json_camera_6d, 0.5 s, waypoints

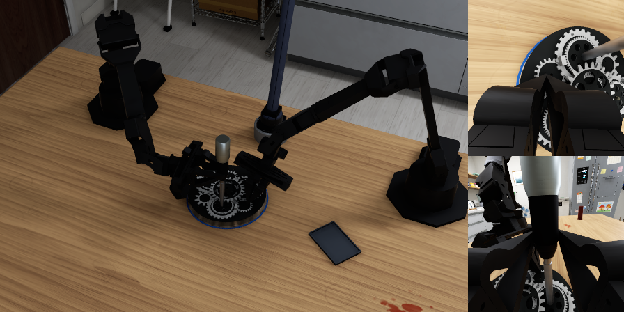R -28 40 1547, 95 18 -26, -31 66 -68, 29. L 39 113 1632, -37 84 40, -86 -47 18, 0. Camera 1231, -1 -73 -68
{"right": {"position": [-0.028, 0.040, 1.547], "rotation": [-0.045, -0.725, -0.687, -0.314, 0.663, -0.679], "gripper": 0.029}, "left": {"position": [0.039, 0.113, 1.632], "rotation": [-0.341, 0.276, -0.899, -0.864, -0.470, 0.183], "gripper": 0.000}}

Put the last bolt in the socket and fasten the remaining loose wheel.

{"right": {"position": [-0.027, 0.040, 1.545], "rotation": [-0.032, -0.718, -0.695, -0.313, 0.668, -0.675], "gripper": 0.018}, "left": {"position": [0.039, 0.113, 1.632], "rotation": [-0.340, 0.276, -0.899, -0.864, -0.469, 0.184], "gripper": 0.000}}
